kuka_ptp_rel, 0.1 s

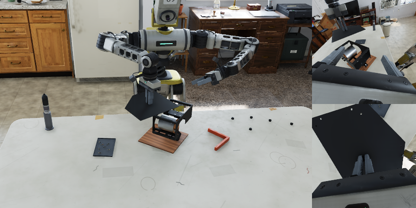R joints 110 28 -108 75 -71 86 -73, 528 -158 270, 0 0 -100, -89 -46 0, 7. L joints 79 76 -91 121 -25 37 -108, 374 119 276, 11 -95 -30, -91 2 -41, 110. Torso joints 412. Base. Camera 1886 -377 1037, -85 16 -49, 17 99 3

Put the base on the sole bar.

R: PTP_REL {A1 -0.16, A2 -0.43, A3 0.33, A4 1.58, A5 -0.15, A6 -0.41, A7 -0.03}
R: GRIP(0.2)
